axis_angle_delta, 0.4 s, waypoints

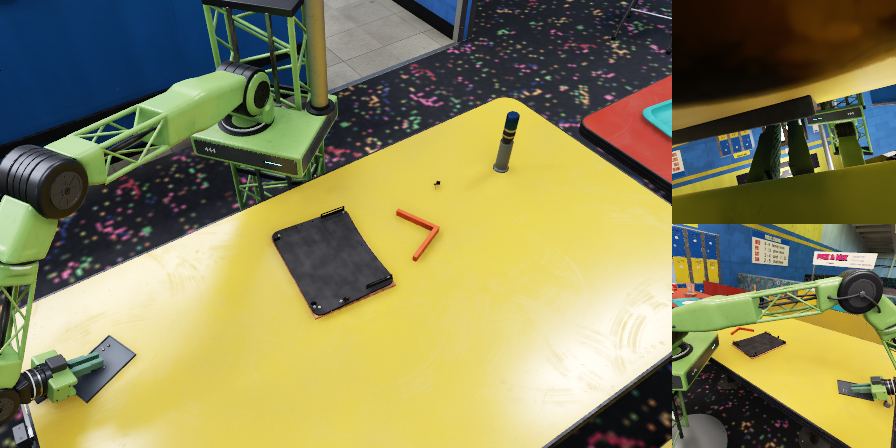R 846 -22 771, -81 38 -45, -43 -90 0, 10. Base. Camera 1303 762 1971, -63 -25 -73, -33 94 -3

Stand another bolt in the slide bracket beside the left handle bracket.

gripper: 0.0
base: 0.0 0.0 0.0
